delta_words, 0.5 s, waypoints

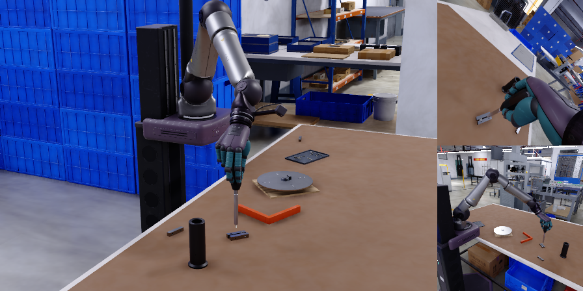R 42 510 1412, -3 100 -9, -36 -10 -93, 20, tips 16 30 124, 24 63 124, 6 67 124, -10 43 56, -22 42 51. Base. Camera 682, 0 29 96, 100 1 0

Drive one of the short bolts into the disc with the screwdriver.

R up 1 close 15t502528489i498489496m499483492r500500500l500500500 B500500500
